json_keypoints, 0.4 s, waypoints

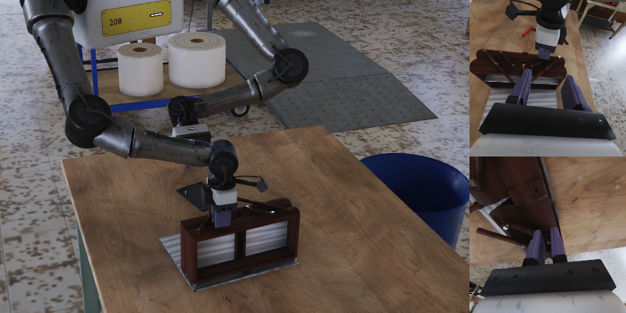R 511 -13 184, 0 0 -100, 95 -32 0, 14. L 351 25 274, 90 -26 -36, -27 -96 0, 54. Base. Camera 1778 -906 1174, -71 52 -46, 58 81 2
{"right": {"points": [510.2, -13.0, 303.9, 494.4, -7.8, 183.8, 526.7, -18.5, 183.9]}, "left": {"points": [243.5, 55.4, 317.4, 340.8, -10.9, 273.7, 361.2, 60.3, 273.8]}, "base": [0.0, 0.0, 0.000]}

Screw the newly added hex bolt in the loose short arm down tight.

{"right": {"points": [509.0, -19.2, 304.0, 493.2, -14.0, 183.9, 525.6, -24.7, 184.0]}, "left": {"points": [243.7, 55.5, 317.8, 341.0, -10.8, 274.2, 361.4, 60.4, 274.2]}, "base": [0.0, 0.1, 0.000]}
